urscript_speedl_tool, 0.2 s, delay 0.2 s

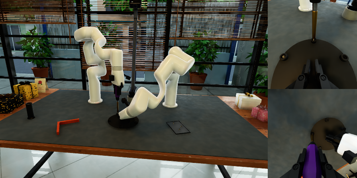R -109 338 1073, 0 100 1, 62 1 -79, 29. L -62 493 982, -39 61 69, 87 0 50, 12. Camera 528, 0 29 96, 100 -2 0

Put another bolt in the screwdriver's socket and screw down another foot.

speedl(in_tool([-0.006, -0.001, 0.000, 0.00, 0.00, 0.00]), a=5) # right
rq_move(254) # right
speedl(in_tool([0.000, 0.000, 0.000, 0.00, 0.00, 0.00]), a=5) # left
rq_move(221) # left
